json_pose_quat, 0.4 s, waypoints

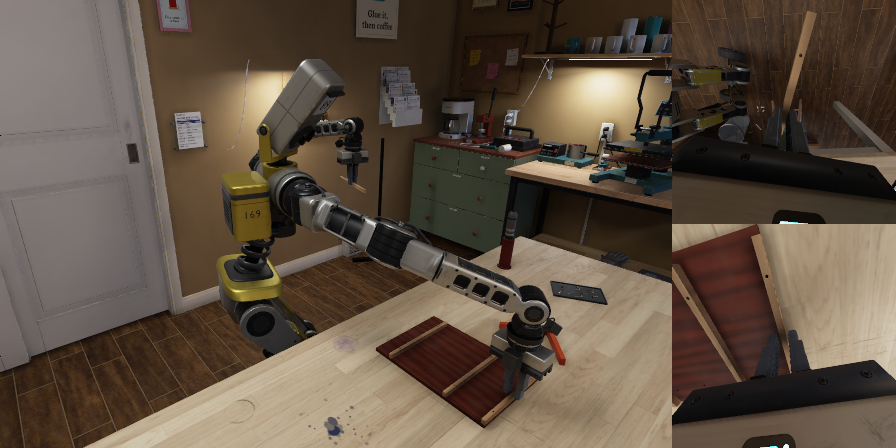R 335 -687 35, 0 0 -100, 26 -97 0, 15. L 386 222 257, 0 -1 -100, 100 0 0, 7. Base. Camera -292 -1175 679, 37 85 -36, 92 -40 0
{"right": {"position": [0.335, -0.687, 0.035], "rotation": [0.001, 0.992, 0.129, 0.001], "gripper": 0.015}, "left": {"position": [0.386, 0.222, 0.257], "rotation": [0.001, 0.706, 0.708, -0.003], "gripper": 0.007}, "base": [0.000, 0.000, 0.000]}

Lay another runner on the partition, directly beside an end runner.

{"right": {"position": [0.337, -0.687, 0.027], "rotation": [0.001, 0.992, 0.130, 0.001]}, "left": {"gripper": 0.000}}
